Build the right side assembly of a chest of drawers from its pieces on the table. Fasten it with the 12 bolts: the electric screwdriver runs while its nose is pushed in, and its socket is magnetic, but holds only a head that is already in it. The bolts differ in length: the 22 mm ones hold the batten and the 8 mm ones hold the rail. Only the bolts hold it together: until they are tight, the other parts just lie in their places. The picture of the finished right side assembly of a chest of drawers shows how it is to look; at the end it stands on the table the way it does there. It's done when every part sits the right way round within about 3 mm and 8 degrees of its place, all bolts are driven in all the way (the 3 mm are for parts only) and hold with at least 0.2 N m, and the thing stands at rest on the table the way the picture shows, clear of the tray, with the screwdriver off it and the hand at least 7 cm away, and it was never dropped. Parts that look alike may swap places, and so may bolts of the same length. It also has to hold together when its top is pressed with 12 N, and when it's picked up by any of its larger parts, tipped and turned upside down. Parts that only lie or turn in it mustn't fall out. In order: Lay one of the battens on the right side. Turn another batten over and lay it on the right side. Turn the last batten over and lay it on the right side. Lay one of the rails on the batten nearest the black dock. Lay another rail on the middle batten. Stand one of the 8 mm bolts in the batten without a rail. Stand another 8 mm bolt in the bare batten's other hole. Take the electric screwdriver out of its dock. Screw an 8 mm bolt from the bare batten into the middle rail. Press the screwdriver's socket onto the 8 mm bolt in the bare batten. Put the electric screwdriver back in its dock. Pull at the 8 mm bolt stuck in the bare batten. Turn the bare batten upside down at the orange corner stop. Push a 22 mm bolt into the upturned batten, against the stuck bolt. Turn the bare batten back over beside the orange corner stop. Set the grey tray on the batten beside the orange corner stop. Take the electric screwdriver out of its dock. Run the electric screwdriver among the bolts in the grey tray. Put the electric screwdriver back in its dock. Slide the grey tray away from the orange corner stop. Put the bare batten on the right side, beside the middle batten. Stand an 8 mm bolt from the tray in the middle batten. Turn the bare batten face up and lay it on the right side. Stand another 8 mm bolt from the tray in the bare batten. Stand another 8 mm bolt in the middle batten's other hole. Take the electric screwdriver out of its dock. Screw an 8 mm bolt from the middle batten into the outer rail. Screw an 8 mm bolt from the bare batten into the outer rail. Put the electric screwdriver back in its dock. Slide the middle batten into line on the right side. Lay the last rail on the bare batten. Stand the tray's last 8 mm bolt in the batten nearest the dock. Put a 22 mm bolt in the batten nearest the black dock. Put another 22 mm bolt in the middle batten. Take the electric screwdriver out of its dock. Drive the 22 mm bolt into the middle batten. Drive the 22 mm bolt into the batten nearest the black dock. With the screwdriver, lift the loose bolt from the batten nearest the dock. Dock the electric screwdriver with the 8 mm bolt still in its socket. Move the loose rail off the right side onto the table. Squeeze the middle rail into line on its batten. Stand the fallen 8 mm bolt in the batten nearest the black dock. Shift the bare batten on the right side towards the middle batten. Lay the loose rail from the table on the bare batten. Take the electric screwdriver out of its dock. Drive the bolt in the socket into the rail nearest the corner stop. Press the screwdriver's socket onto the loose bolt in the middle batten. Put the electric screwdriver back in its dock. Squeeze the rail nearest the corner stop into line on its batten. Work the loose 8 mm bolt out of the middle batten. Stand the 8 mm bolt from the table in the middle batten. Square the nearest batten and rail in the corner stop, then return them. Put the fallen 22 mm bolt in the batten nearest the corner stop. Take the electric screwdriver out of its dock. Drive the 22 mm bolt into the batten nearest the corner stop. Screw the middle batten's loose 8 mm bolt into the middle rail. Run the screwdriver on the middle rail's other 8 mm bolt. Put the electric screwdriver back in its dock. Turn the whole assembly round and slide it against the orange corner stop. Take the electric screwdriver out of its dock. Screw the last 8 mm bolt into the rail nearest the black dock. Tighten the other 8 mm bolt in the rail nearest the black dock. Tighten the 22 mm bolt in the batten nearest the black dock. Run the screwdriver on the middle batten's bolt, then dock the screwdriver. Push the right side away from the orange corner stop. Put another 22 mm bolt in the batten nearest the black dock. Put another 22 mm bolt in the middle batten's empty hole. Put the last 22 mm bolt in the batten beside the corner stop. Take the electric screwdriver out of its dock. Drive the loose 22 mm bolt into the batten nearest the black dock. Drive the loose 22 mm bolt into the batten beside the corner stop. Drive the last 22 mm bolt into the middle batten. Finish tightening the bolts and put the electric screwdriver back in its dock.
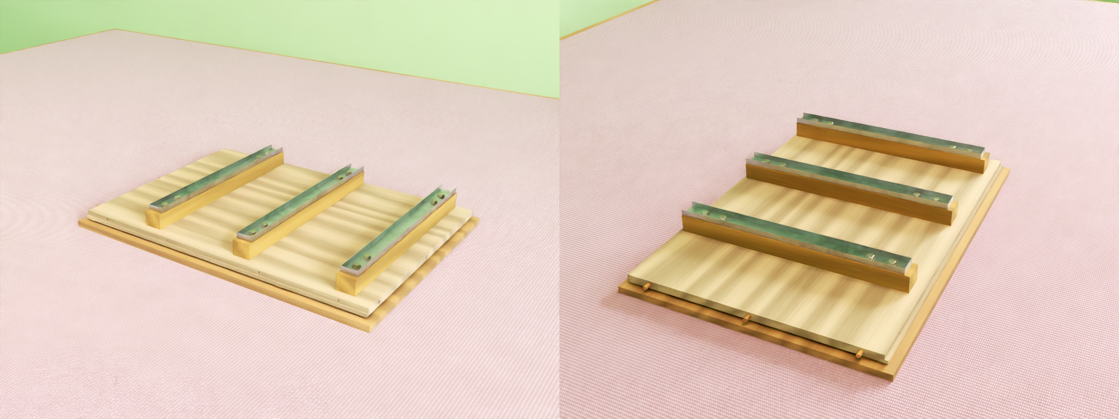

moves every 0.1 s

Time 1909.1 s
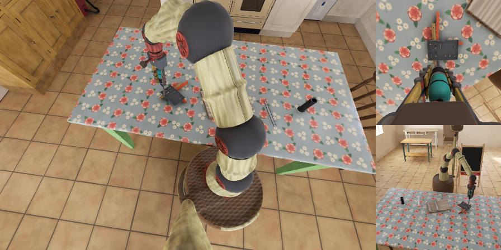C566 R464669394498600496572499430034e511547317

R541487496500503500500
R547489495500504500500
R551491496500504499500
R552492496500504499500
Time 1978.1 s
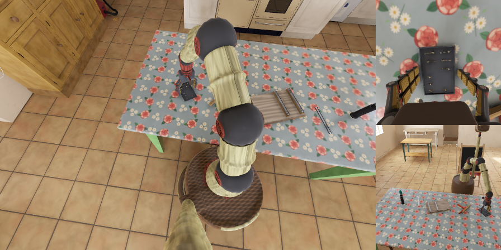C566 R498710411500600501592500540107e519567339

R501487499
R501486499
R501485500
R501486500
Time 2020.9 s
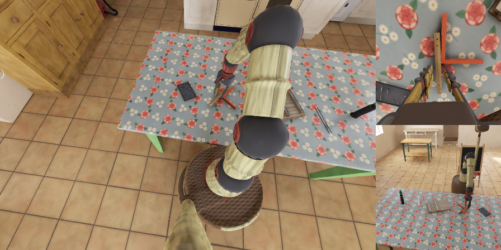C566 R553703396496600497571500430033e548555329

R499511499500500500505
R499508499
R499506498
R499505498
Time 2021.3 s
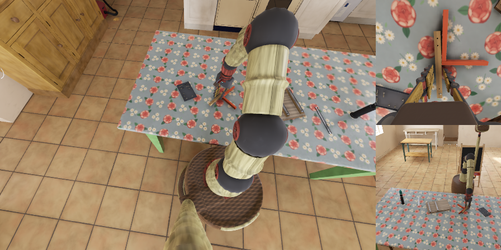C566 R553707396496600496571500430028e548557331

R500504498
R500503499
R500501499
R500500500
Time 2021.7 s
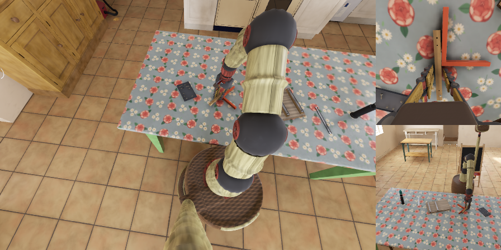C566 R553709396496600496571500430028e548558332

hold
hold
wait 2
R499498498500500500495
hold
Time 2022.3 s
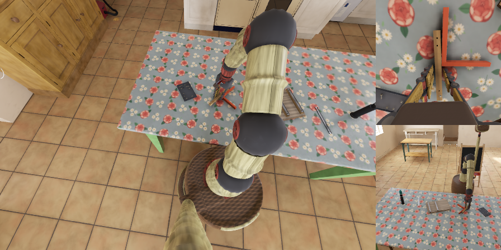C566 R553709396496600496571500430028e548559332

hold
R500498499501500500506
hold
hold
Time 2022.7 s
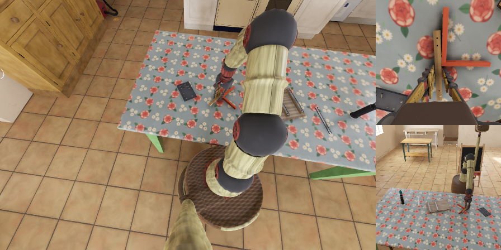C566 R553709396496600497571501430023e548558332

R499499499500500500497
hold
hold
R500498499500500500504
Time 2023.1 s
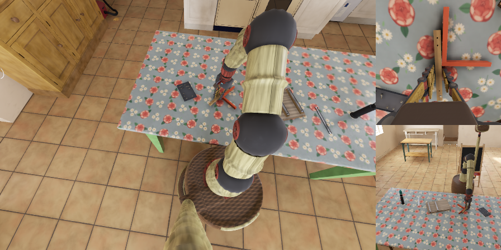C566 R553709396496600497571501430023e548558332

hold
hold
hold
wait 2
R500498499500500500504
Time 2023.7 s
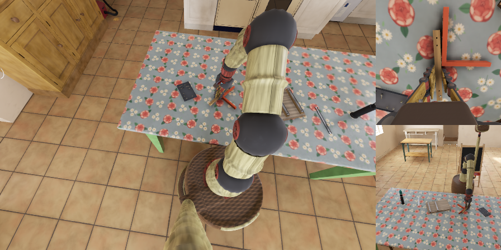C566 R553709396496600497571501430017e548558332

hold
hold
hold
hold
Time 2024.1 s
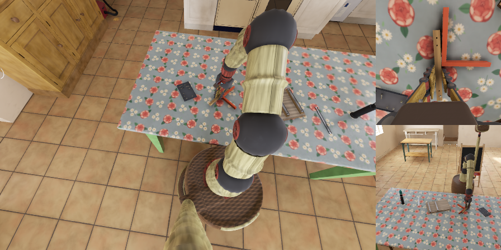C566 R553709396496600497571501430017e549558332

hold
R499498499500500500490
hold
hold
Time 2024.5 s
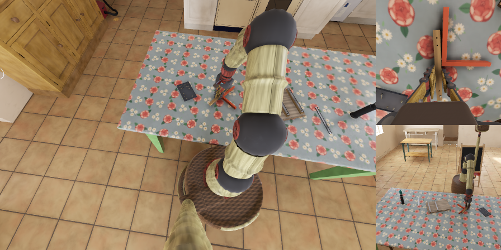C566 R553709396496600497571500430016e548559332

hold
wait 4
R500498499
hold
R500497499
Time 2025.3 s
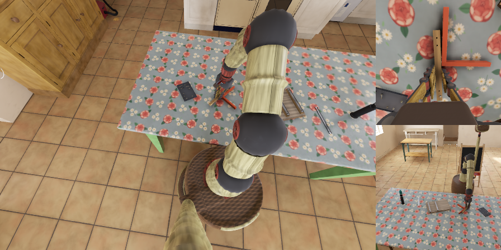C566 R553709396496600497571500430016e549558332

R500496499
R500495499
R500495499
R500494499
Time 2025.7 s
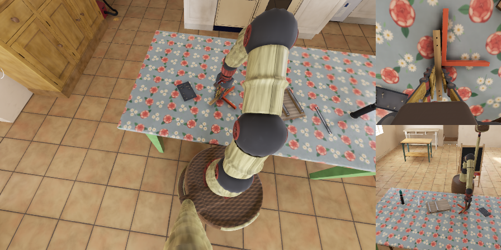C566 R553708396496600497571500430016e549558331

R500494499
R500494499
R500494499
R500494499
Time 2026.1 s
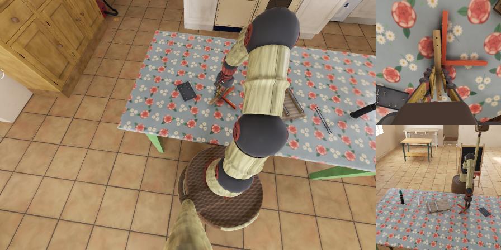C566 R553706396496600497571501430016e549557331

R499494498
R499493498
R500491499
R500491499
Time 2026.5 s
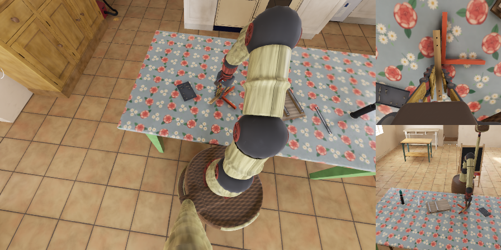C566 R553703396496600497571500430016e548555329

R500492499
R499493499
R499494499
hold
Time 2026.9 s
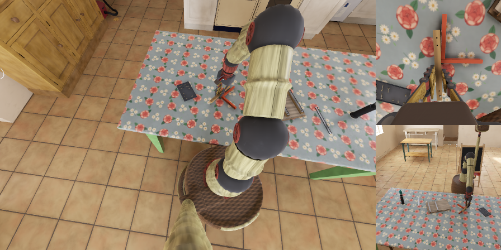C566 R553701396496600497571500430016e548554328

hold
R500498499
hold
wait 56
R500497499
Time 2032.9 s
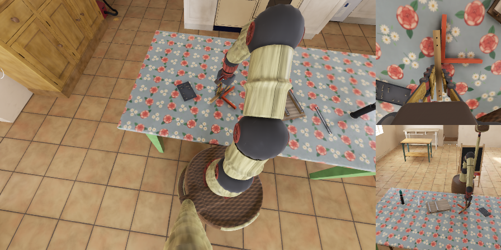C566 R553701396496600497571500430016e548554328

R499494499
R501491499
R505487497500498500500
R511485495500495500500
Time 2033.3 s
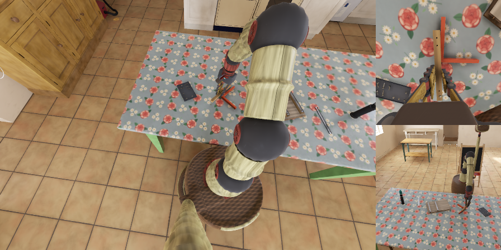C566 R555697395496600497572501431016e549553326

R520485493501492499500
R530489491501489499500
R541493488500485499500
R547496486500482499500
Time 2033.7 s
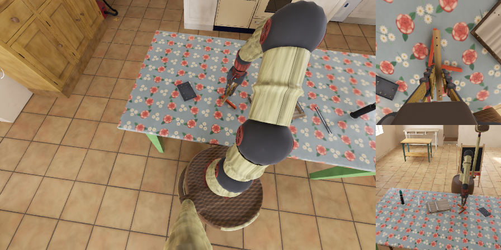C566 R567694393497600497582501443016e554550322

R550498486501482499500
R551499485501482499500
R551500484501481498500
R551500484501481498500
